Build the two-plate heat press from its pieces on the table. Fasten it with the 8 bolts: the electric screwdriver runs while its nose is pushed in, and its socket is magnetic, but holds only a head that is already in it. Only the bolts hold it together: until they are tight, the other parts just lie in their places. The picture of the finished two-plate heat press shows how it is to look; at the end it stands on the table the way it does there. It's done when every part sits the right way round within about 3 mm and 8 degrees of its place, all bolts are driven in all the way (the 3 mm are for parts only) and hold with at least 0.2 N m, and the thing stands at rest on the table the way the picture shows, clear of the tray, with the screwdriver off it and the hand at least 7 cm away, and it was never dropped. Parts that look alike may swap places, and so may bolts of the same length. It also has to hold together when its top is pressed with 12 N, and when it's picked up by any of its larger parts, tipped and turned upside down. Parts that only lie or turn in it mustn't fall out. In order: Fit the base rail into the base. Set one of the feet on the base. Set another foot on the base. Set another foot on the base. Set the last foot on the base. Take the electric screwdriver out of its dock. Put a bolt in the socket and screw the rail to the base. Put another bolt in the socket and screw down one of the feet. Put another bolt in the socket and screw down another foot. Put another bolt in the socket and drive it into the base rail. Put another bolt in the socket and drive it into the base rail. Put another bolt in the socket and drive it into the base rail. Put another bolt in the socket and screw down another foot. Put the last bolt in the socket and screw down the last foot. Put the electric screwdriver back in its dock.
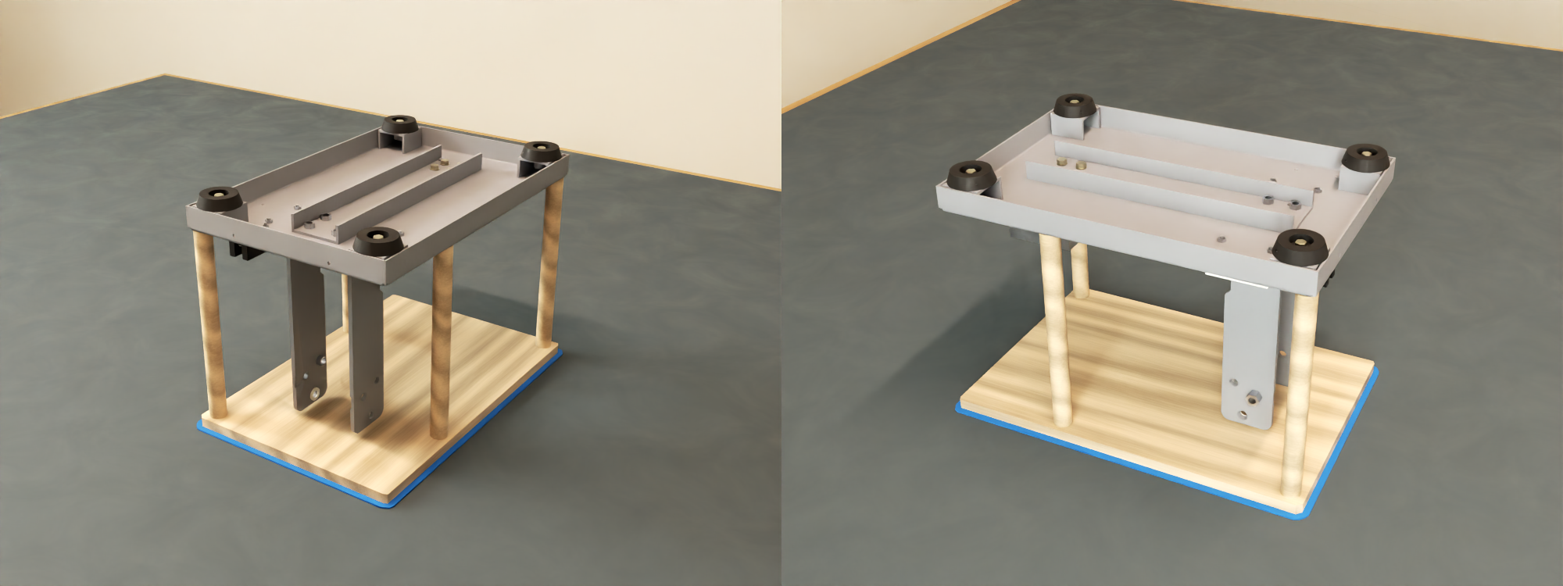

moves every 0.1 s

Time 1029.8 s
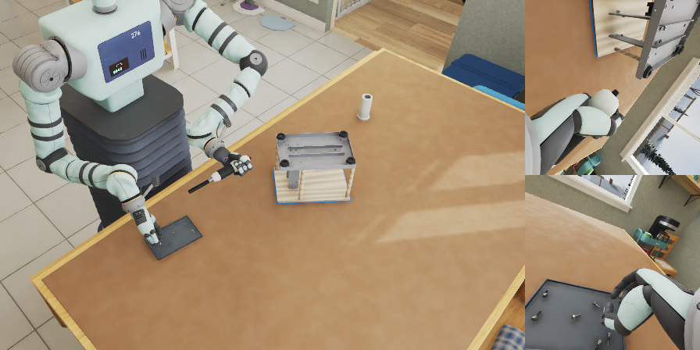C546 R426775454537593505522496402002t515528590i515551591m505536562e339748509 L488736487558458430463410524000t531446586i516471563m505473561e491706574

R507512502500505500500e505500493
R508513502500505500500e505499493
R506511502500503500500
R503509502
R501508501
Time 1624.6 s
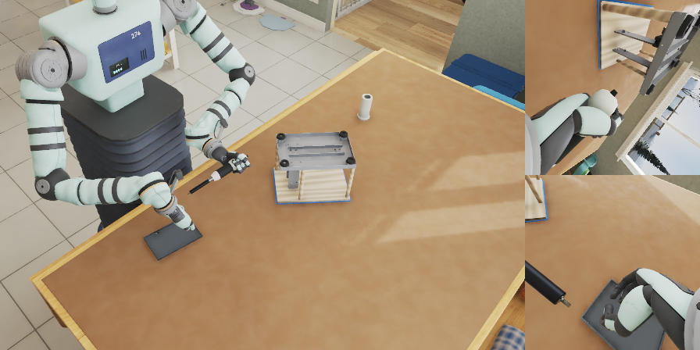C546 R443771468496582558560548436003t514527590i515551592m505536562e356733468 L486742496557452434458413526000t531445586i516471560m505472559e481728592

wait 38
Lt497491494
hold
hold
hold
Li502492481
hold
hold
hold
hold
hold
hold
hold
hold
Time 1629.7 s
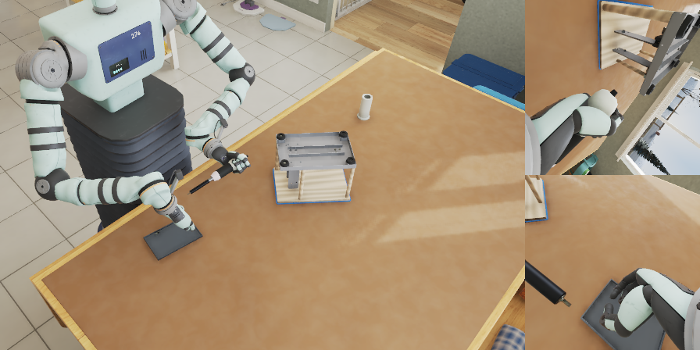C546 R443771468496582558560548436003t514527590i515551592m505536562e356733468 L486742496557452434458413526000t530445586i517471560m505472559e481728592

Lt498491494
hold
hold
hold
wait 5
L502497503
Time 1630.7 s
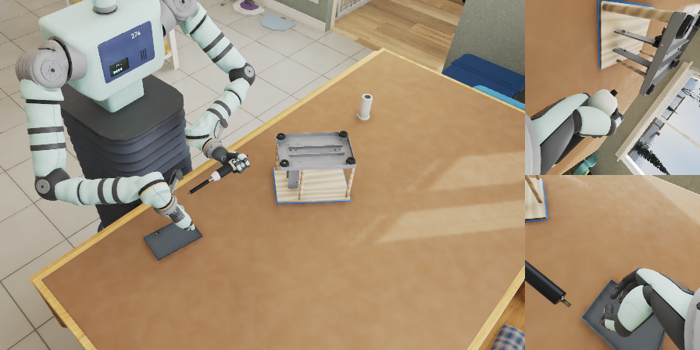C546 R443771468496582558560548436003t514527590i515551592m505536562e356733468 L486742496557452434458413526000t530445586i517471560m505472559e481728592

L507497506t498491494
L512489509502500499500
L515474510505499496500
L514460508508498493500e519480503
L511450504511497491500i501491481
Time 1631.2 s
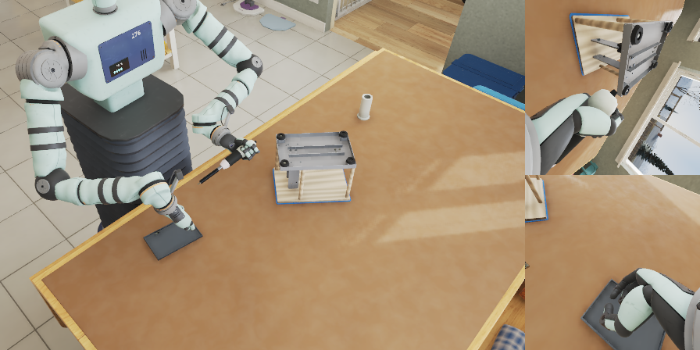C546 R443771468496582558560548436003t514527590i515551592m505536562e356733468 L493729500555454430451415517000t531445585i517471560m505472559e487722596

R498498500499498499500 L509446502512496489500
R495498498496494498500 L508445501512496489500e517474489
R491497497493490497500 L508444501512496489500
R489496496492486496500 L509444501512496489500e516467487
R487496495492485495500 L511445501512496489500
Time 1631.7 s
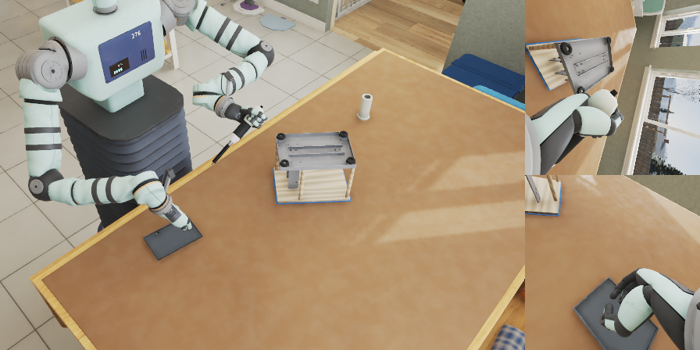C546 R439770466492587548573538443003t514527590i515551592m505536562e352732468 L498701500550460423433426494000t531445585i516470560m505472559e496707591

R487496495491485495500 L514448502513496488500
R486497496491485495500 L522456503513496488500e514465500
R487497496491484495500 L535469503513496488500
R487497496491484495500 L545482504513496488500
R488496496491485495500 L550491506513496489500m500489488e507485520
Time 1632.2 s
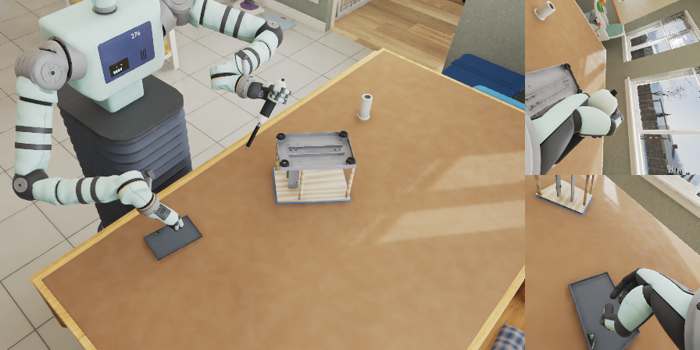C546 R432769462489595529590521462003t514527590i515551592m505536562e343731467 L516684501548469418419448473000t531445585i516470560m505472559e503691594

R487497496491485496500 L551497506512496490500
R486497495492485496500 L552498505512497490500
R487497495492485495500 L552499505513497489500e503491512
R486497495491485495500 L552499505513497489500
R486498495491485495500 L551501504513496489500
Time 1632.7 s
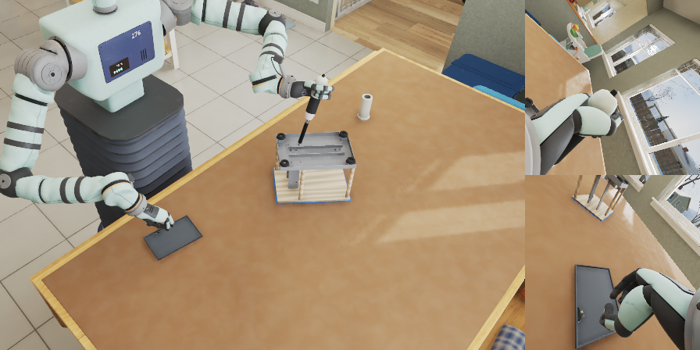C546 R425768459493599509599509487003t514527590i515551592m505536562e333728466 L545684503548479415413474458000t531445585i516470560m505472559e505686601

R487499496491485495500 L550507505514496489500
R489503496493487496500 L544516505514497489500
R494508498497493498500 L535526504512497490500e498508492
R497509500499498500500 L525529503510497492500
L516522502508498494500
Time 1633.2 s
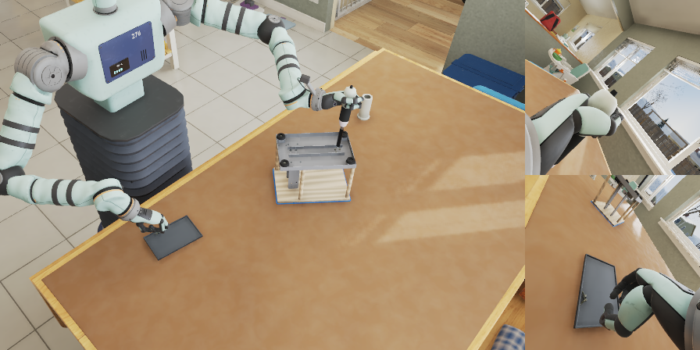C546 R421772457496600500600504502003t514527590i515551592m505536562e328727467 L565696504550488414413500450000t531445585i516470560m505472559e504689598

L508512502505499497500
L501505502
hold
hold
hold
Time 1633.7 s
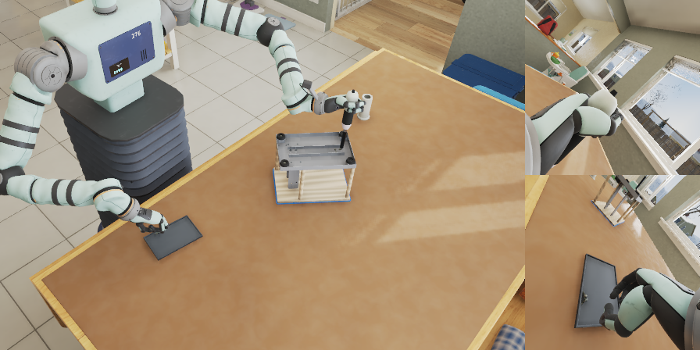C546 R421772457496600500600504502003t514527590i515551592m505536562e328727467 L566699504550490414414503450000t531445585i516470560m505472559e504690598

hold
hold
hold
hold
hold
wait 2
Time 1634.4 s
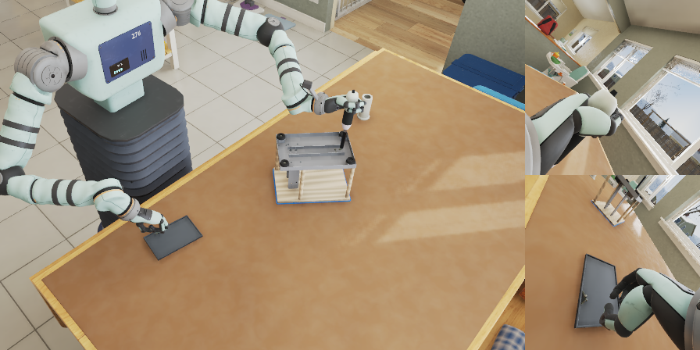C546 R421772457496600500600504502003t514527590i515551592m505536562e328727467 L566699504550490414414503449000t531445585i516470560m505472559e504690598

hold
hold
hold
hold
hold
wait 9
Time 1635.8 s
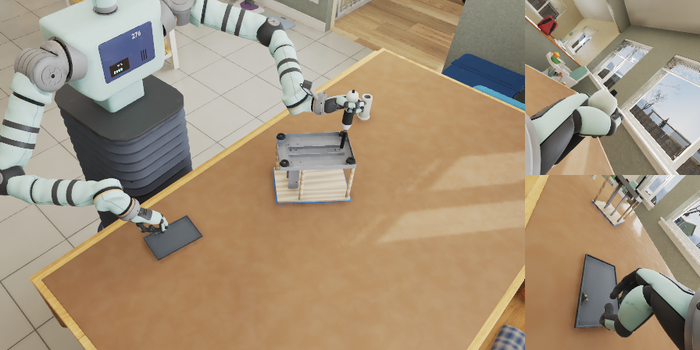C546 R421772457496600500600504502003t514527590i515551592m505536562e328727467 L566699504550490414414503449000t531445585i516470560m505472559e504690598

hold
hold
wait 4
Li502492481
hold
hold
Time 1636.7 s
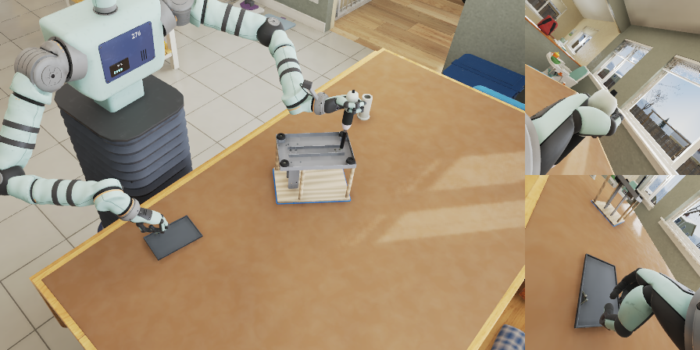C546 R421772457496600500600504502003t514527590i515551592m505536562e328727467 L566699504550490414414503450000t531445585i517470560m505472559e504690598

hold
Lm501489487
hold
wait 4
Lm500489487
hold
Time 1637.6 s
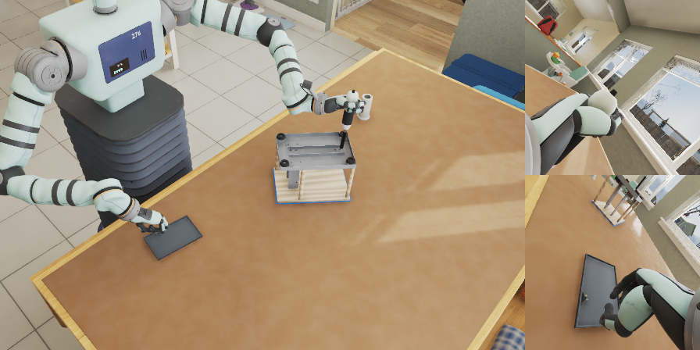C546 R421772457496600500600504502003t514527590i515551592m505536562e328727467 L566699504550490414414503449000t531445585i517470560m505472559e504690598

hold
hold
Li501491481m499489488
hold
hold
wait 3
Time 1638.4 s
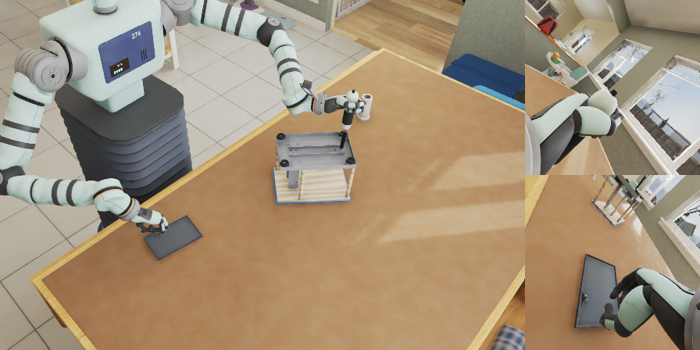C546 R421772457496600500600504502003t514527590i515551592m505536562e328727467 L566699504550490414414503449000t531445585i516470560m504472559e504690598

hold
hold
Lm501489488
hold
hold
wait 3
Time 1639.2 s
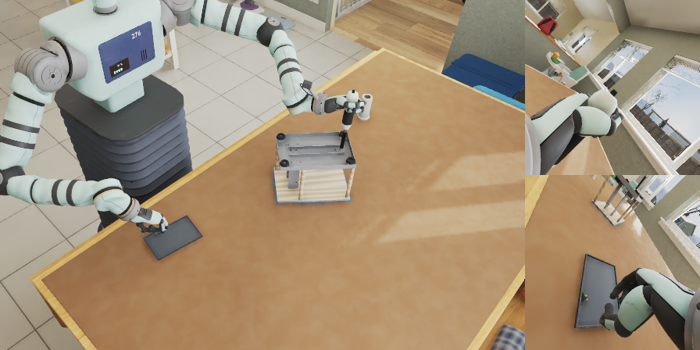C546 R421772457496600500600504502003t514527590i515551592m505536562e328727467 L566699504550490414414503449000t531445585i516470560m505472559e504690598

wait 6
Lm500489487
hold
hold
hold
hold
Lm499489488
hold
hold
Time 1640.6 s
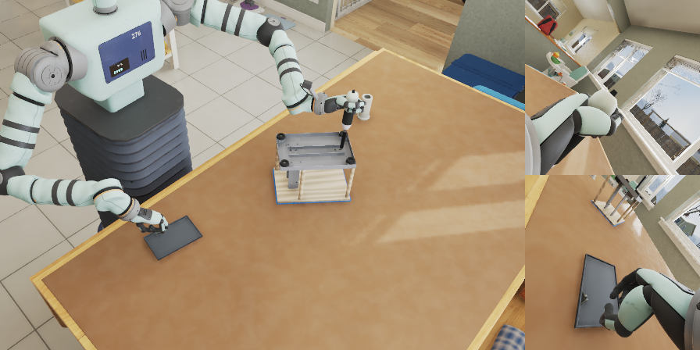C546 R421772457496600500600504502003t514527590i515551592m505536562e328727467 L566699504550490414414503450000t531445585i516470560m504472559e504690598

hold
hold
hold
Lm501489488
hold
hold
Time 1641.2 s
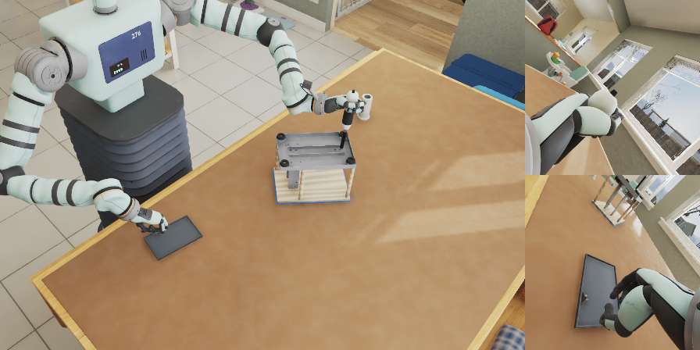C546 R421772457496600500600504502003t514527590i515551592m505536562e328727467 L566699504550490414414503449000t531445585i516470560m505472559e504690598

hold
hold
hold
hold
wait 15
Lm499489487
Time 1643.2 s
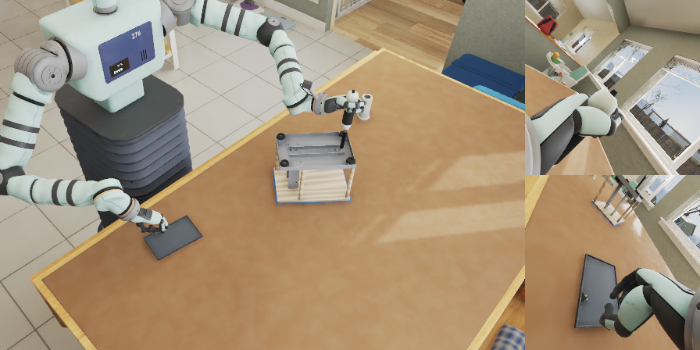C546 R421772457496600500600504502003t514527590i515551592m505536562e328727467 L566699504550490414414503450000t531445585i516470560m505472559e504690598

hold
hold
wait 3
Lm501489488
hold
hold
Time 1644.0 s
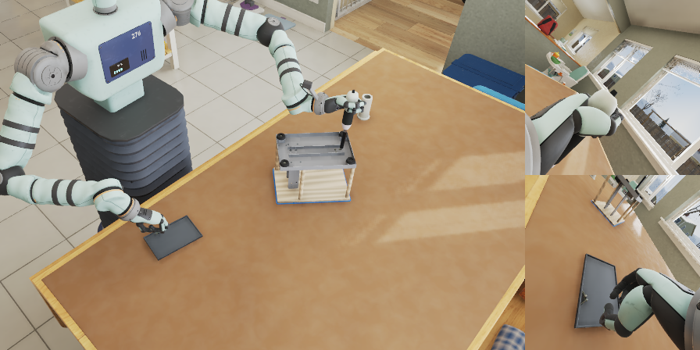C546 R421772457496600500600504502003t514527590i515551592m505536562e328727467 L566699504550490414414503450000t531445585i516470560m505472559e504690598

hold
hold
hold
hold
hold
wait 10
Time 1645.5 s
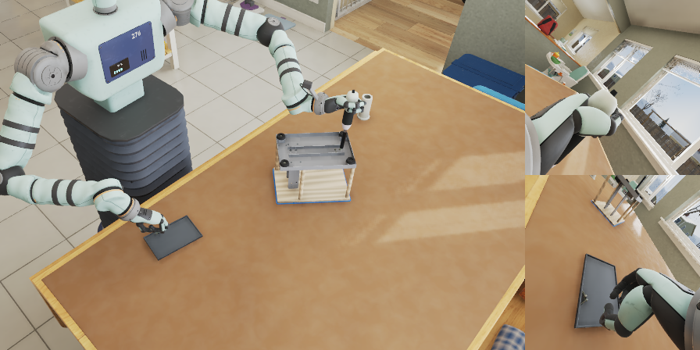C546 R421772457496600500600504502003t514527590i515551592m505536562e328727467 L566699504550490414414503450000t531445585i516470560m505472559e504690598

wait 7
Lm499489487
hold
hold
hold
Lm500489488
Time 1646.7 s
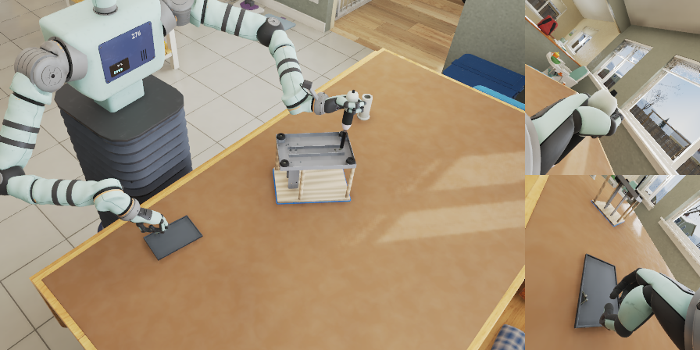C546 R421772457496600500600504502003t514527590i515551592m505536562e328727467 L566699504550490414414503450000t531445585i516470560m504472559e504690598

hold
hold
Lm501489488
hold
hold
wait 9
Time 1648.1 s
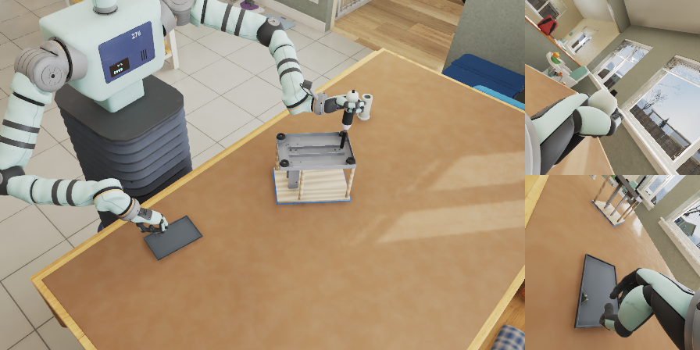C546 R421772457496600500600504502003t514527590i515551592m505536562e328727467 L566699504550490414414503449000t531445585i516470560m505472559e504690598

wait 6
Lm500489487
hold
hold
hold
hold
hold
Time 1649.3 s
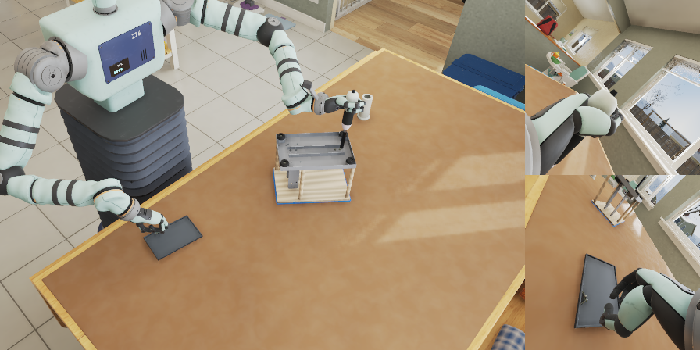C546 R421772457496600500600504502003t514527590i515551592m505536562e328727467 L566699504550490414414503450000t531445585i516470560m505472559e504690598

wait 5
Lm499489488
hold
hold
hold
Lm500489488
hold
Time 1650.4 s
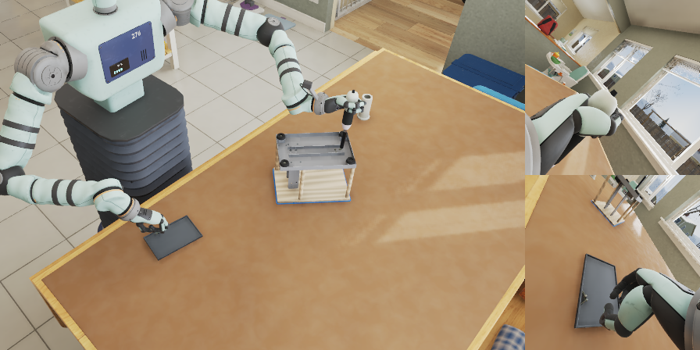C546 R421772457496600500600504502003t514527590i515551592m505536562e328727467 L566699504550490414414503450000t530445585i516470560m504472559e504690598

Li502492481
Lm501489488
hold
hold
hold
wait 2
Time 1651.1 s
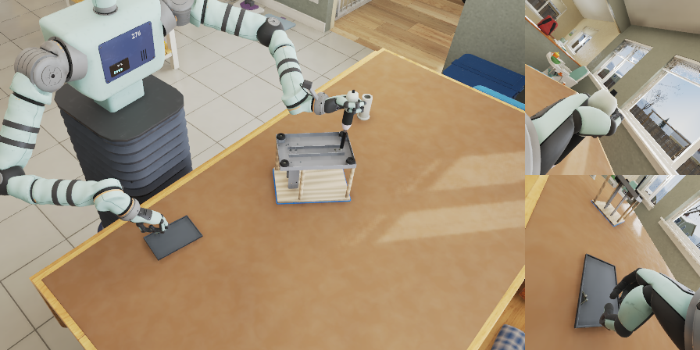C546 R421772457496600500600504502003t514527590i515551592m505536562e328727467 L566699504550490414414503449000t531445585i517470560m505472560e504690598

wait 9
Li501491481
hold
hold
Lm499489487
hold
hold
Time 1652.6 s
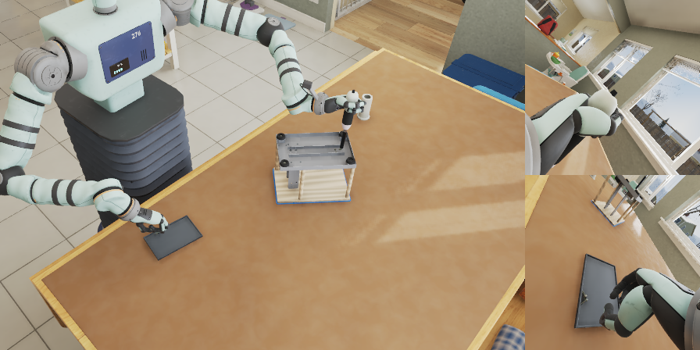C546 R421772457496600500600504502003t514527590i515551592m505536562e328727467 L566699504550490414414503450000t530445585i516470560m504472559e504690598

hold
hold
hold
Lm501489488
hold
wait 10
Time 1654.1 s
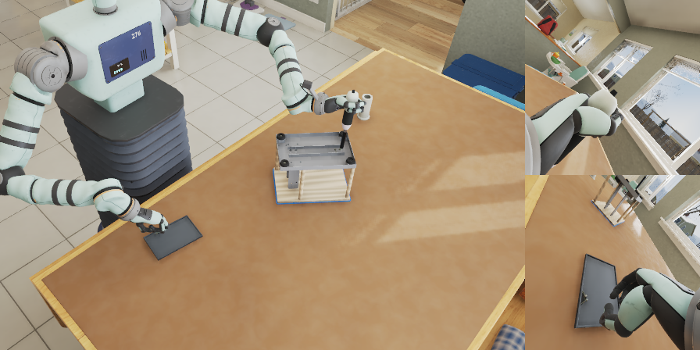C546 R421772457496600500600504502003t514527590i515551592m505536562e328727467 L566699504550490414414503449000t531445585i516470560m505472559e504690598

hold
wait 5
Lm500489487
hold
hold
hold
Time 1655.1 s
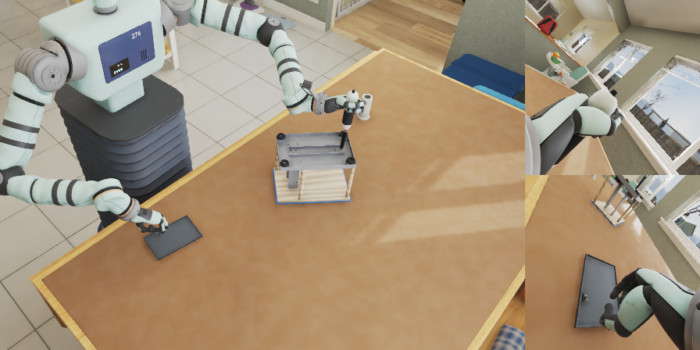C546 R421772457496600500600504502003t514527590i515551592m505536562e328727467 L566699504550490414414503450000t531445585i516470560m505472559e504690598

hold
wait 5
L498499501501500499500
L498501501
L498502502
L498502502500499500500
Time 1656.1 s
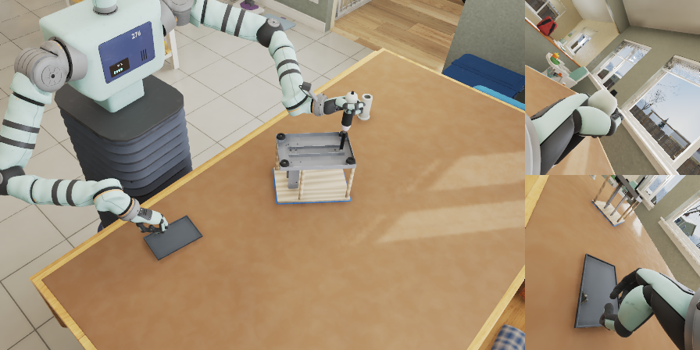C546 R421772457496600500600504502003t514527590i515551592m505536562e328727467 L566700504550490414414504449000t531445585i516470560m505472559e504691598

L499502501
L499502500
L499501501
L499499502m499489488
L499498503
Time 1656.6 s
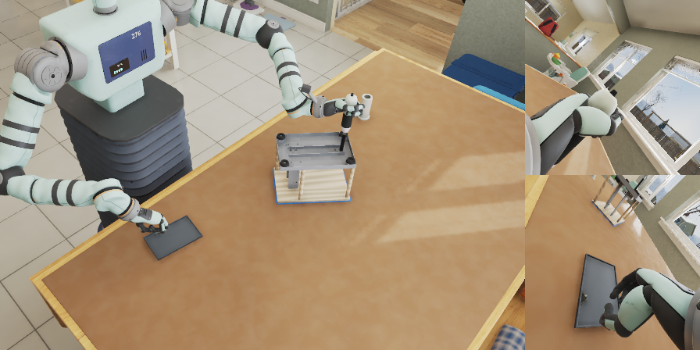C546 R421772457496600500600504502003t514527590i515551592m505536562e328727467 L566702505551489414414504449000t531445585i516470560m504472559e503692597

L497498503
L496498501
L498498499m500489488
L499498498
L501498499m501489488
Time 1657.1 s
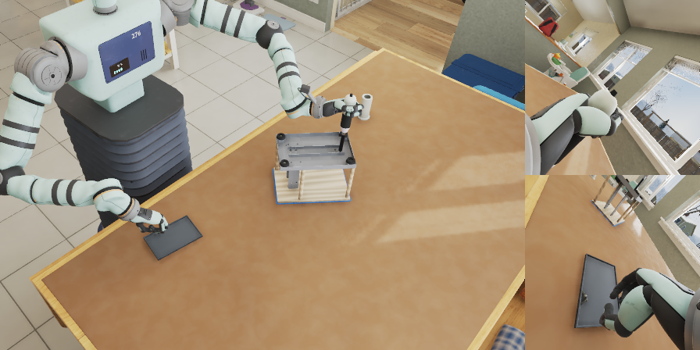C546 R421772457496600500600504502003t514527590i515551592m505536562e328727467 L566702504551489414414504449000t530445585i516470560m504472559e503692597

hold
L501498503
L500497504
L497497503
L496498502
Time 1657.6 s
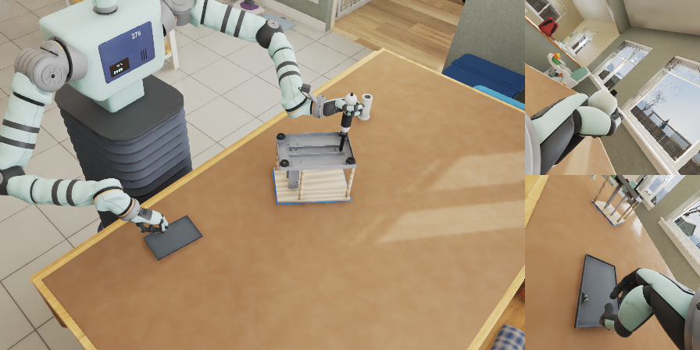C546 R421772457496600500600504502003t514527590i515551592m505536562e328727467 L566702505551489414414504449000t530445585i516470560m505472559e503692598

L496498500
L498498498
L501498497
L502498499
L501498502
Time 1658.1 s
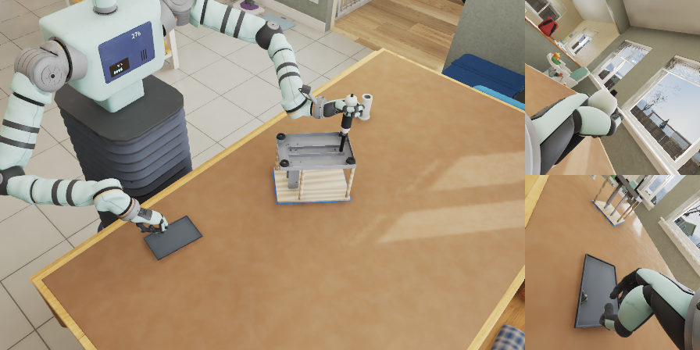C546 R421772457496600500600504502003t514527590i515551592m505536562e328727467 L566702504551490414414504449000t530445585i516470560m505472560e503693596

L500498505
L498498505
L497498503
L496498500
L497498498
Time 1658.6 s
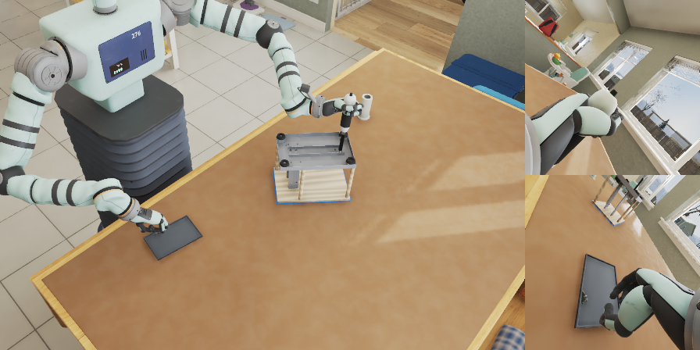C546 R421772457496600500600504502003t514527590i515551592m505536562e328727467 L565702505551490414414504449000t530445585i516470560m505471560e503693598

L500499497
hold
L501498501
L502499503e500497499
L500499504
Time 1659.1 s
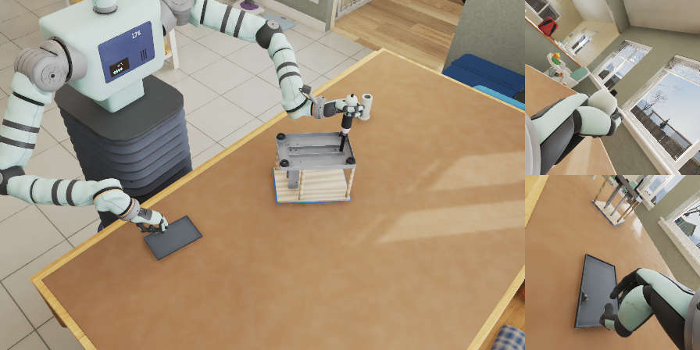C546 R421772457496600500600504502003t514527590i515551592m505536562e328727467 L566702505551490414414504449000t530445585i516470560m505472560e503692597

L497497504
L495497502m500489487
L496497500
L499498499
L501499500i502492481
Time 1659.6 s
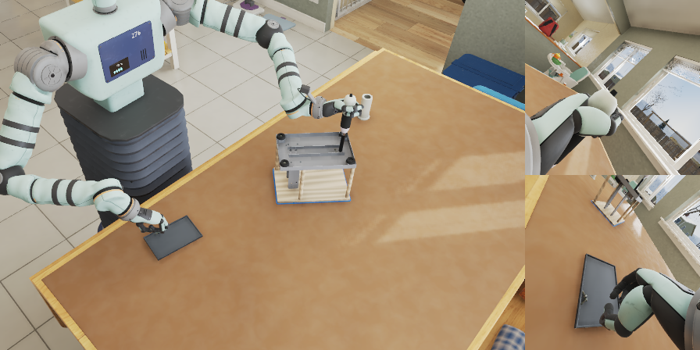C546 R421772457496600500600504502003t514527590i515551592m505536562e328727467 L566702505551489414414504449000t530445585i516470560m505472559e503692597

hold
hold
hold
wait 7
L499500501
L499502501
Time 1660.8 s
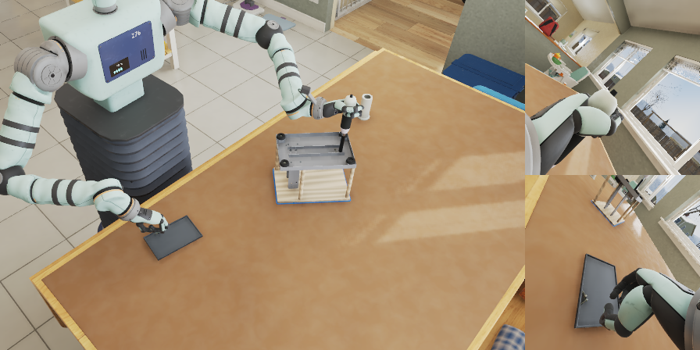C546 R421772457496600500600504502003t514527590i515551592m505536562e328727467 L566703505551489414414504449000t531445585i517470560m505472559e503692597

L499503501
L499505501i501491481
hold
hold
hold
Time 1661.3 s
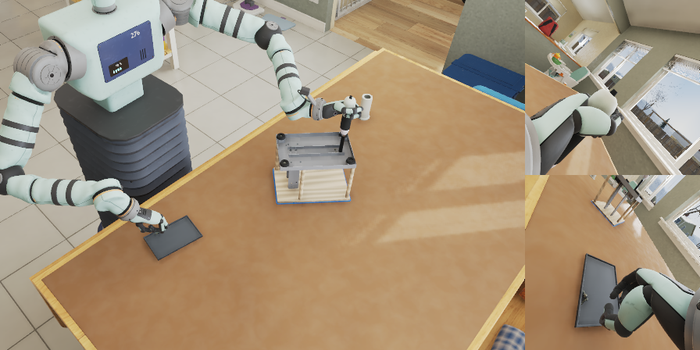C546 R421772457496600500600504502003t514527590i515551592m505536562e328727467 L566704504551490414414504449000t531445585i517470560m505472559e503693596

hold
L500502502e495516501
L500503502
hold
L500503502
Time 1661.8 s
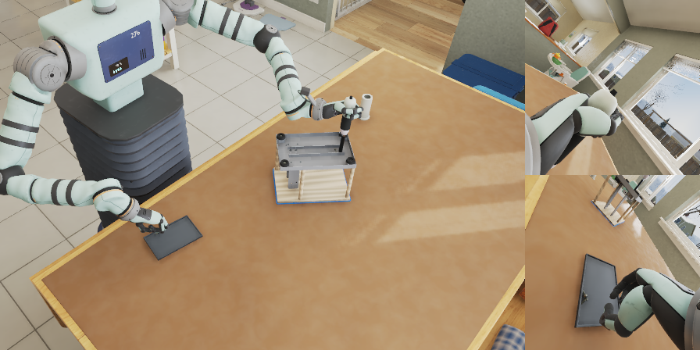C546 R421772457496600500600504502003t514527590i515551592m505536562e328727467 L566704504551491414414504449000t531445585i517470560m505472559e502696597

Lm499489487
L500504502
hold
hold
L500504502
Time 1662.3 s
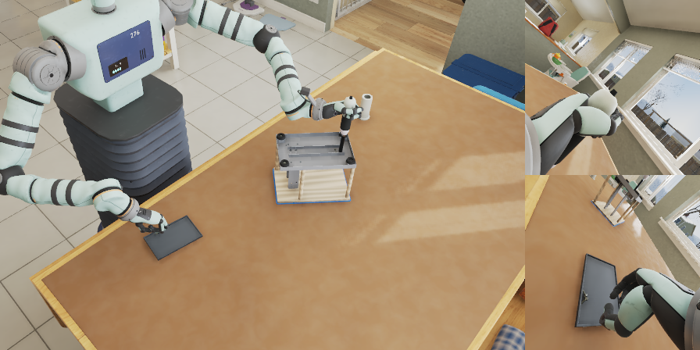C546 R421772457496600500600504502003t514527590i515551592m505536562e328727467 L566704504551491414414504449000t531445585i517470560m504472559e502697597

hold
hold
hold
hold
hold
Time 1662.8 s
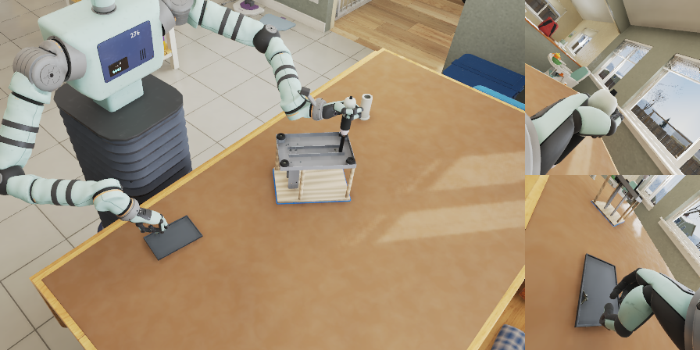C546 R421772457496600500600504502003t514527590i515551592m505536562e328727467 L566704504551491414414504449000t531445585i517470560m504472559e502697597

Lm500489488
hold
hold
hold
hold
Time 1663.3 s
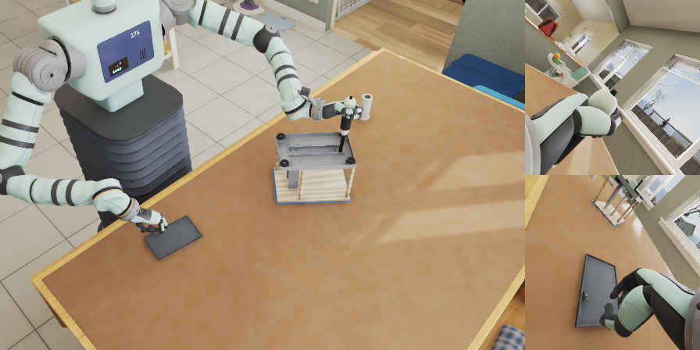C546 R421772457496600500600504502003t514527590i515551592m505536562e328727467 L566704504551491414414504449000t531445585i517470560m504471560e502697597

Lm500489487
hold
hold
hold
hold
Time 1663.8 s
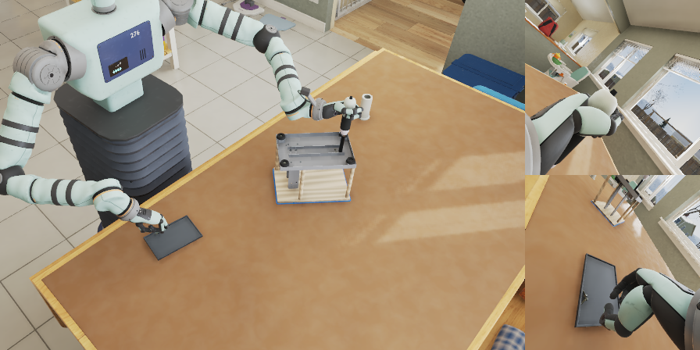C546 R421772457496600500600504502003t514527590i515551592m505536562e328727467 L566704504551491414414504449000t531445585i517470560m505471560e502697597

hold
hold
hold
Li501491481
hold
